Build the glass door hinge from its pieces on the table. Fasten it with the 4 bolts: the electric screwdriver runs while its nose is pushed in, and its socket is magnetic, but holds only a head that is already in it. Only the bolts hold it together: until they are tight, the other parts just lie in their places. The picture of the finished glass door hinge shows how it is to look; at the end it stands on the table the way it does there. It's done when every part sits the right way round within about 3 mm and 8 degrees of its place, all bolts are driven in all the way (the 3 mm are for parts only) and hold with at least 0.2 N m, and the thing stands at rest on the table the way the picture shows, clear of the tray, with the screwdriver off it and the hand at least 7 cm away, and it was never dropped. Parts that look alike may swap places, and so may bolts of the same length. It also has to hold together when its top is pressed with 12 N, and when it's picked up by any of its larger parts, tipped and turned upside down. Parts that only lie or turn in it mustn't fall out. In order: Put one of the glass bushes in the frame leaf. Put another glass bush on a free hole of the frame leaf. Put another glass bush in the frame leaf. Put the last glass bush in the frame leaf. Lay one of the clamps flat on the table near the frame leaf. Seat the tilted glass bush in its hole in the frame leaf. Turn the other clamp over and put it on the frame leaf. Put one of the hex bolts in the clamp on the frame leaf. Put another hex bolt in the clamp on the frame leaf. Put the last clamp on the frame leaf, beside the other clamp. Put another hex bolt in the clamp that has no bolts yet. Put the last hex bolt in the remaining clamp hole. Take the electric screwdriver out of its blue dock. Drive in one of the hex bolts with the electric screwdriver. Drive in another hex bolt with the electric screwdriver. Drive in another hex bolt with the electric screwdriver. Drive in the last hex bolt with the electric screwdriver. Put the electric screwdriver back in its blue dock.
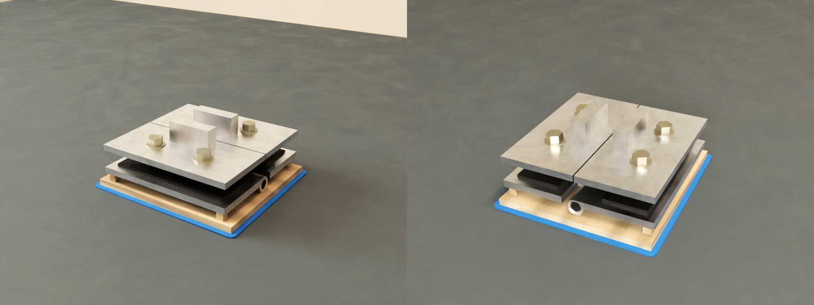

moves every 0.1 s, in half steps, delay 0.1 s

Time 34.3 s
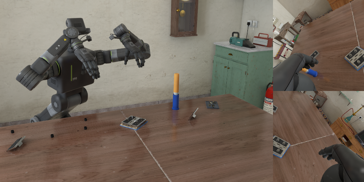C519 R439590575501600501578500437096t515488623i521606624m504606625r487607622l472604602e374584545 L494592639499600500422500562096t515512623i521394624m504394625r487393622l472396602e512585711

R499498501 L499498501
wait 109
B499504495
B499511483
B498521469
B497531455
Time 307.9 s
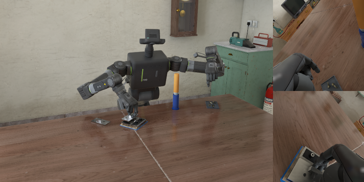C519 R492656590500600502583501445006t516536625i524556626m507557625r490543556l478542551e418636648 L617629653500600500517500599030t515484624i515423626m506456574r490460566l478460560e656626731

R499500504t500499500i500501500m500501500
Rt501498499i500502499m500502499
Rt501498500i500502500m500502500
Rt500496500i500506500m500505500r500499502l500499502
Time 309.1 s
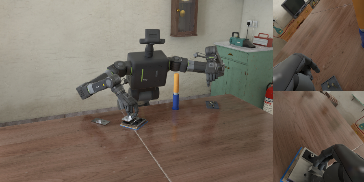C519 R492656590508600496583491444016t515531625i523563625m507562625r490541565l478540558e412637653 L617629653500600500517500598030t515484624i515423626m506456574r490460566l478460560e656626731

R495500503487500480500r500499501
R497500504487500480500t500496499i500502500m500503500l500500501
R497500504487500480500t500496500r500500501
R495498503489498480500t500495500i500503500m500502500l500499501
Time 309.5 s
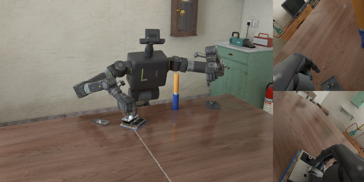C519 R492655590520597487580476446019t515530624i524564625m507564625r490540566l479540559e408638658 L617629653500600500517500599030t515484624i515423626m506456574r490460566l478460560e656626731

R495498503491500482500t501495500
R495498503490500486500
R495498505493500491500
R497498506497500495500t500496501
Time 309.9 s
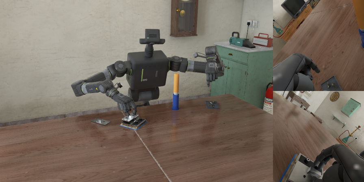C519 R491655590533592479576461448025t515527623i524567625m507566625r490540566l479539560e403636665 L617629653500600500517500599030t515484624i515423626m506456574r490460566l478460560e656626731

R497496506498500498500
R497496506
R495494503
R497492504t500499501
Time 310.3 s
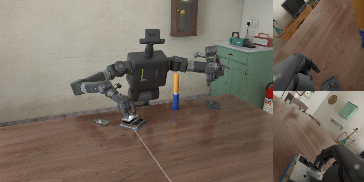C519 R491654591534592478576460449027t515525624i524567625m507566625r490540566l479539560e402636666 L617629653500600500517500599030t515484624i515423626m506456574r490460566l478460560e656626731

R499490504t500500501
R501488504t500502500
R502484500503500505500t500503499
R504480499508500511500t500500499i500502500m500503500
